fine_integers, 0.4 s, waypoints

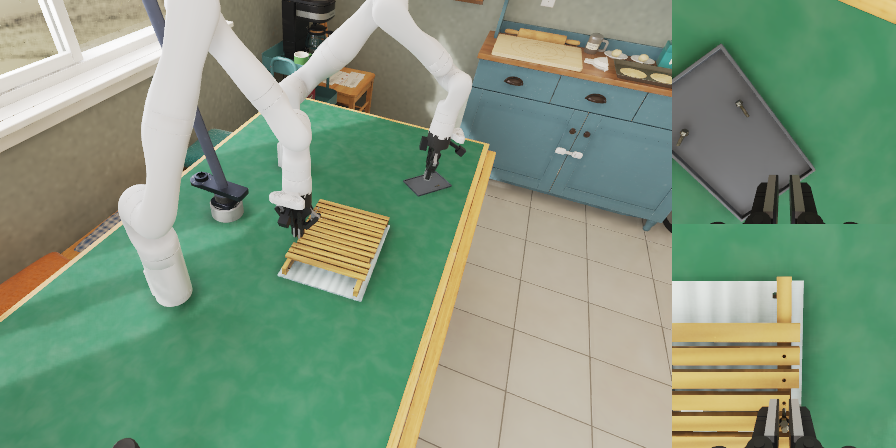R 285 -61 97, 1 0 -100, -100 -7 -1, 7. L 541 414 75, -3 -16 -99, 27 -95 15, 8. Camera 678 -801 889, -26 69 -67, 92 40 5
28516,-6059,9748,-22981,21326,-80,658,54121,41362,7533,29569,4060,-799,800

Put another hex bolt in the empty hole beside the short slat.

28509,-6063,9657,-22997,21340,-101,704,56835,44296,5958,29629,9751,-804,900
